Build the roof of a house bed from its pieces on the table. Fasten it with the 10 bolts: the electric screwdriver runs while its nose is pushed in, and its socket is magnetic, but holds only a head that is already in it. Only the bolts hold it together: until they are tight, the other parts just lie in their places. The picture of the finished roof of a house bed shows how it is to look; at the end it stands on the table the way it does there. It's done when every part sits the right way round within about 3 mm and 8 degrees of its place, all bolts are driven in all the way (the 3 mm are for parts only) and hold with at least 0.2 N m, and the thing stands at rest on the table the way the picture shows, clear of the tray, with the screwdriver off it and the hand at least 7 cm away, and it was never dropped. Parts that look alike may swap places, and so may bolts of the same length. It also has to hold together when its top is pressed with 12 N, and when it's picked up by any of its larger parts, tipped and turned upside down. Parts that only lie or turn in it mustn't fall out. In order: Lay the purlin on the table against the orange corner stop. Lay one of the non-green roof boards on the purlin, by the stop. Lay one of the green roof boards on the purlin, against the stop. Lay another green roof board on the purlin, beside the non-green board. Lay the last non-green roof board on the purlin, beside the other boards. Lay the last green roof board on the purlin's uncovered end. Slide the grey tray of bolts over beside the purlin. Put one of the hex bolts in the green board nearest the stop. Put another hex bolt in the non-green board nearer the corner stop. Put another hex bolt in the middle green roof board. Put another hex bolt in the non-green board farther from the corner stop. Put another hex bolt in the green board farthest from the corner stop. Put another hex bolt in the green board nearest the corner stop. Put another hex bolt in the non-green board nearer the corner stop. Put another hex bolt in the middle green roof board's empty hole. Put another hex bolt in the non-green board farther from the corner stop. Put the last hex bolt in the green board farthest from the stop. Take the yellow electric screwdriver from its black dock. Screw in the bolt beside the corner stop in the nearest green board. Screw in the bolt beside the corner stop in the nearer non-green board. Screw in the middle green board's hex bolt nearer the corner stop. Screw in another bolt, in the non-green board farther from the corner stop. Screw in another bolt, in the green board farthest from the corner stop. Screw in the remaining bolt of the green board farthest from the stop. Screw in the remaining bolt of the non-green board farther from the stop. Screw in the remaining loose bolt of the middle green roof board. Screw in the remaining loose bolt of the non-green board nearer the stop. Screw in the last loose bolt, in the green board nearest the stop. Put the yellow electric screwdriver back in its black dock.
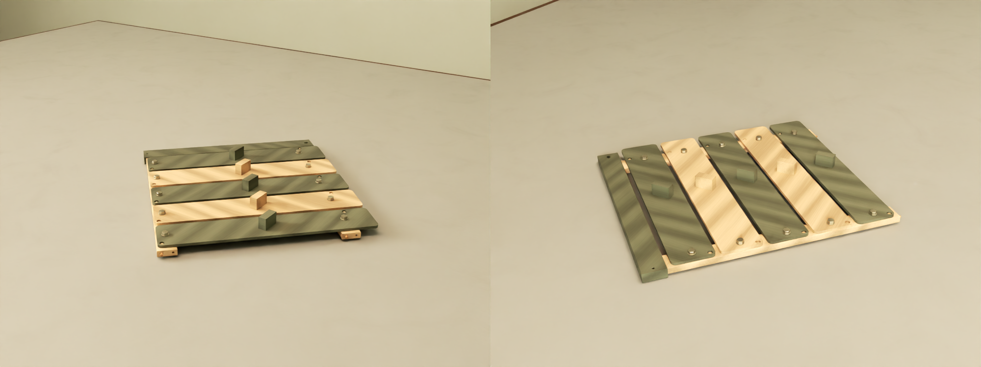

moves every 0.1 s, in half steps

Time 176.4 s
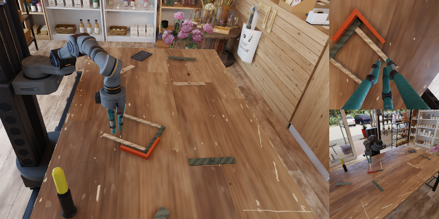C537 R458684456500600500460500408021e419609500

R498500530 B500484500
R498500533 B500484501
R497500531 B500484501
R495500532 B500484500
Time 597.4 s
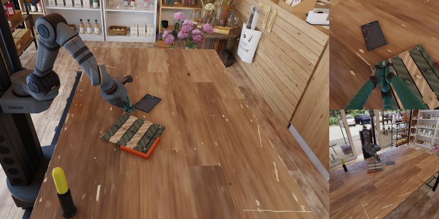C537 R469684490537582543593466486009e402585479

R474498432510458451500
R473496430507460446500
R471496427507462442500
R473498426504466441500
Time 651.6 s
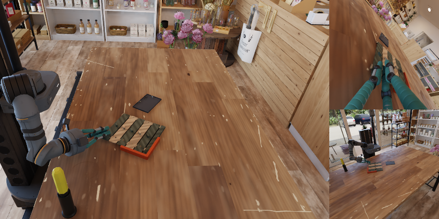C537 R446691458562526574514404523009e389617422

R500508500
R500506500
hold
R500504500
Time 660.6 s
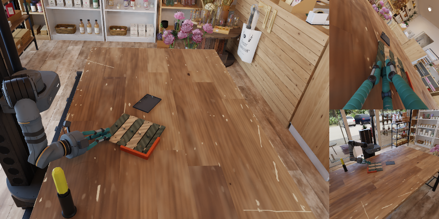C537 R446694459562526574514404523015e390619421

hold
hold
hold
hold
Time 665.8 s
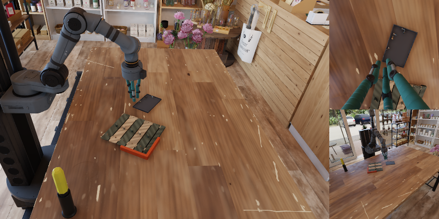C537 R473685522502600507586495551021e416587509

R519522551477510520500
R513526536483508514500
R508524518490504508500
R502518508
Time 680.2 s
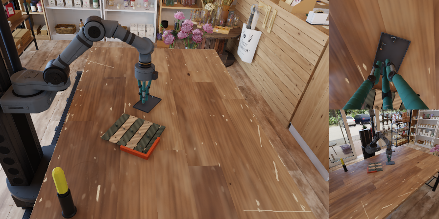C537 R484692527499600499586501551016e431597519

R505500504501500497500
hold
R500502500
hold
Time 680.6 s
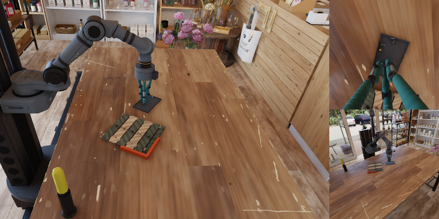C537 R485693527500600500586500551016e430597519

hold
hold
R500500500
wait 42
R500502500
R500510500
R500518500
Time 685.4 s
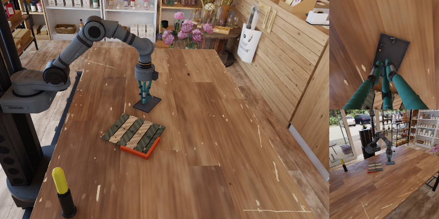C537 R485694527500600500586500551016e431598519

R498518501500502500500
R497514499
R497508499
R499506498
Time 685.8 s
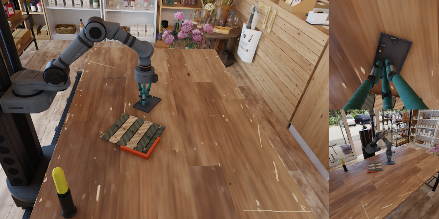C537 R484697527500600500587500550016e431598519

R500504500
R500504500
hold
hold
hold
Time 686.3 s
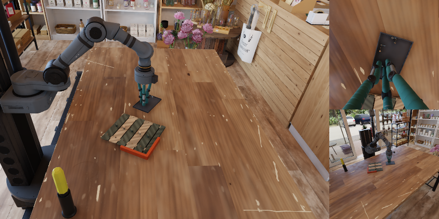C537 R484697527500600500587500550016e432599519

R500502500502500499492
hold
hold
R502500499
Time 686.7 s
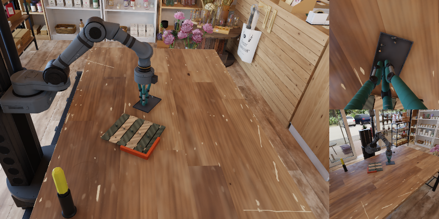C537 R484698527500600500587500550009e431598519

hold
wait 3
R500498500
R500494500
R500490500
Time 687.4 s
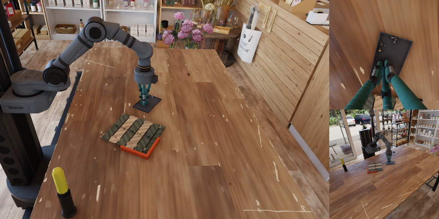C537 R484697527500600500587499550009e431598519

R500488500
R498486501
R499484503
R501486502
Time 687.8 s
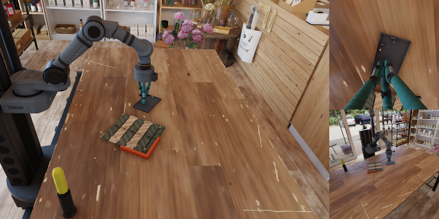C537 R484694527500600500587499550009e430597519

R503490501
hold
R500498500
hold
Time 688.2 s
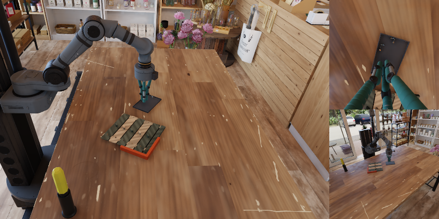C537 R484692527500600500587499550009e430597519

hold
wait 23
R501492497
R501478493504498498500
R505472479511496492500
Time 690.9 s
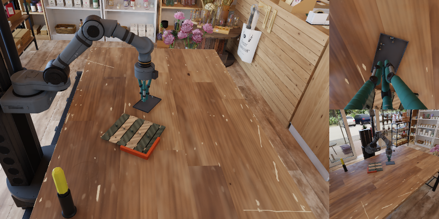C537 R485690527501600501586498551009e429596518

R511476462520492482500
R518484449528490476500
R520492446531488474500
R523496446530488472500
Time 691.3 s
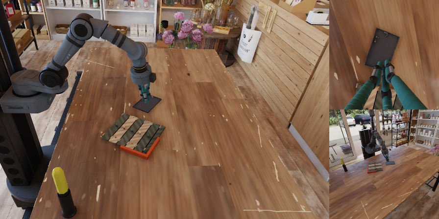C537 R488686517516597520580475554009e422591503

R521496447528490471500
R519496448528490471500
R519496451528490468500
R520498450528490468500
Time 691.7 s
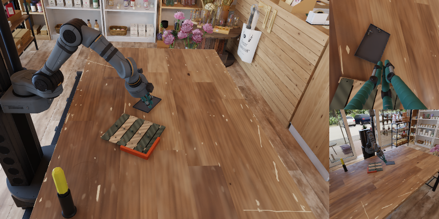C537 R492686506534585541567448552009e418592486

R522496449527492469500
R521496447526492468500
R520496446527492467500
R522496445526492465500
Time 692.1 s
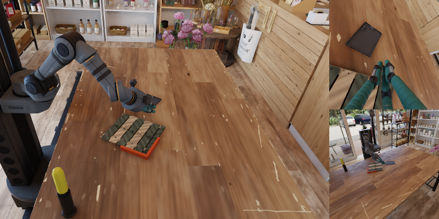C537 R497685494548565558549425544009e419599468

R521500447525494466500
R519508451524496469500
R515520453521496472500
R510528465514498481500
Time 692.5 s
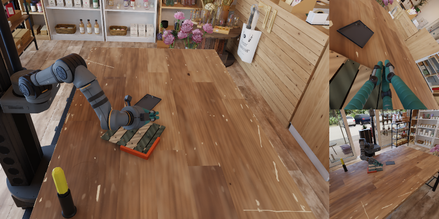C537 R501687483558541570528409531009e422614452

R504526482508500489500
R502520495
R501514497
R500510500
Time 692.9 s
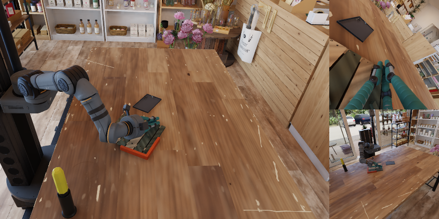C537 R501692481560536572523407528009e424621448

R500506500
hold
R500502500
R499502503
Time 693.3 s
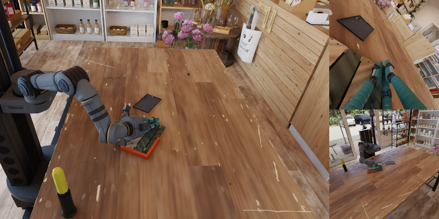C537 R501693481560536572523407528009e424622448

R499502503
hold
hold
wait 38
R502502499
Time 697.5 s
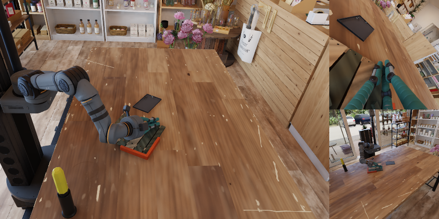C537 R501693481560536571523407528009e424622449

R502504499
R502506499
hold
R501504502
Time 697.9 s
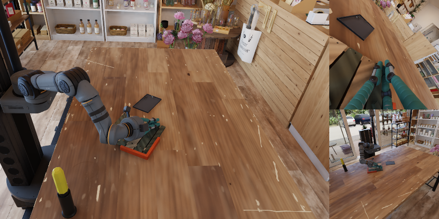C537 R502694481560536572523407528009e425623448

hold
hold
R500504500
hold
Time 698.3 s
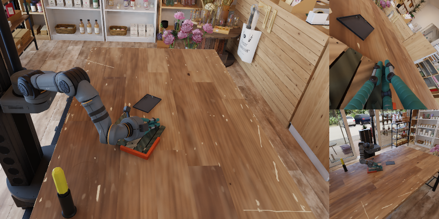C537 R502694481560536572523407528009e425623448

R500500500
hold
hold
hold
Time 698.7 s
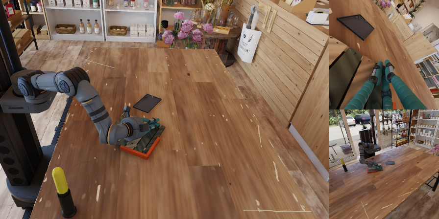C537 R502694481560536572523407528009e425623448

hold
hold
hold
hold
hold
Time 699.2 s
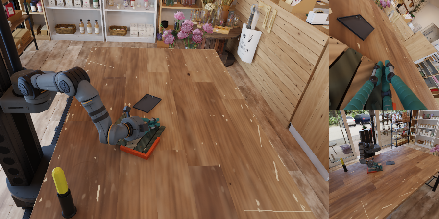C537 R502694481560536572523407528009e425623448

hold
hold
hold
hold
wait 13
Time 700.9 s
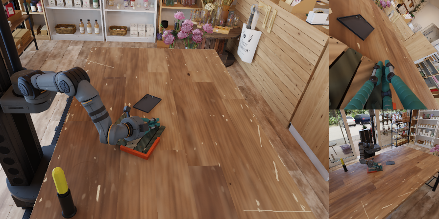C537 R502694481560536571523407528009e425623448

hold
hold
hold
hold
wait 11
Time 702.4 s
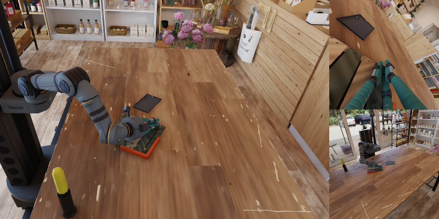C537 R502694481560536572523407528009e425623448

R501500502
hold
hold
hold
R500502500
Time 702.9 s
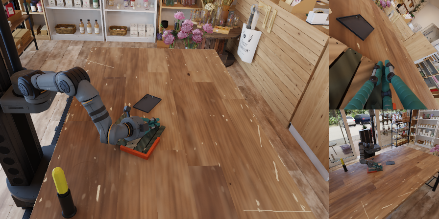C537 R502694481560536572523407528009e425623449

R500504500
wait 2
R500506500
hold
R500500500500500500500
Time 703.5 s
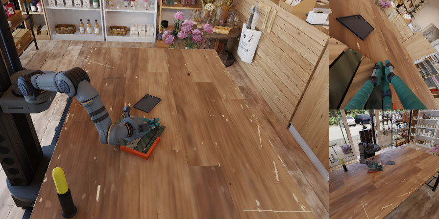C537 R502694481560536572523407527009e425623448

hold
hold
hold
hold
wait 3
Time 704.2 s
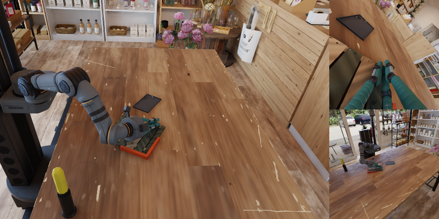C537 R502694481560536572523407527009e425623448

hold
hold
hold
hold
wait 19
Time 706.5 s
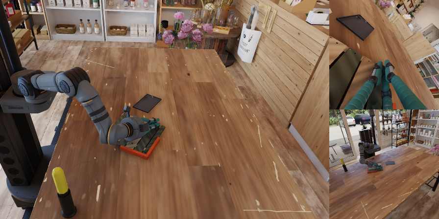C537 R502694481560536572523407527009e425623448

hold
hold
hold
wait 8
R498502501
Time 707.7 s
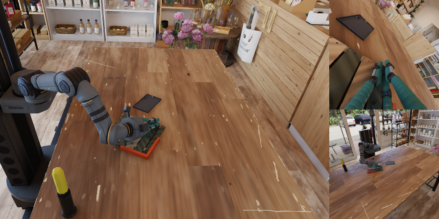C537 R502694481560536572523407527009e425623448

hold
R498504501
hold
hold
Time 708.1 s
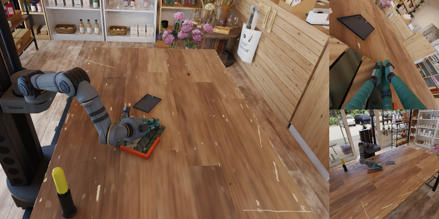C537 R502694481560536572523407527009e425623448

hold
hold
hold
R501500502500500500505
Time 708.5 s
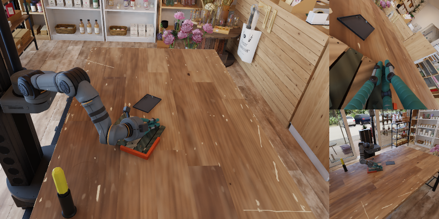C537 R502694481560536572523407527009e425623448

hold
hold
hold
hold
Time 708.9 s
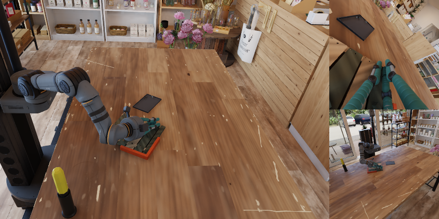C537 R502694481560536572523407527014e425623448

R500500500
hold
R500498500
hold
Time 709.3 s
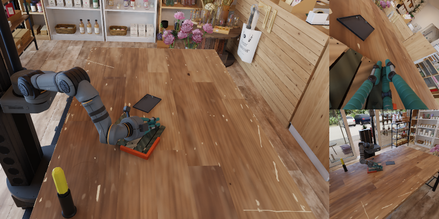C537 R502694481560536572523407527014e425623449

hold
hold
hold
hold
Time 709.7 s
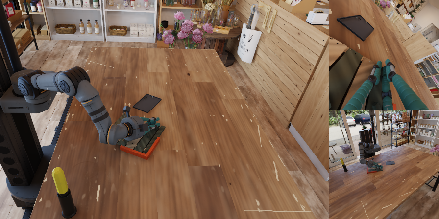C537 R502694481560536572523407527014e425623449

hold
hold
hold
hold
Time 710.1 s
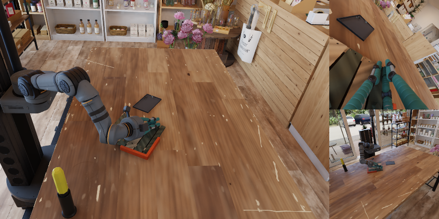C537 R502694481560536572523407527014e425623448

hold
hold
hold
hold
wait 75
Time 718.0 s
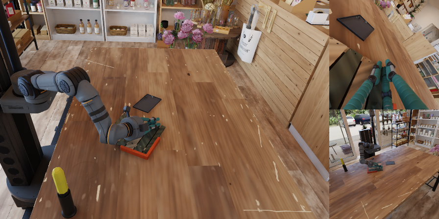C537 R502694481560536572523407527014e425623448

R500492500
R502478499500500500506
R500462504495498498500
R497452515485496497500
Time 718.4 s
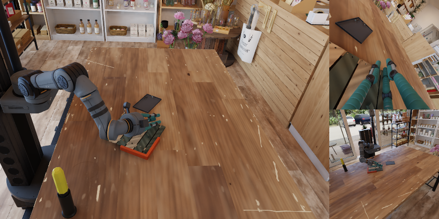C537 R502688482560538571522407531020e423619450

R494462535468488492500
R490482553452480488500
R488498566442474486500
R487504569438470486500
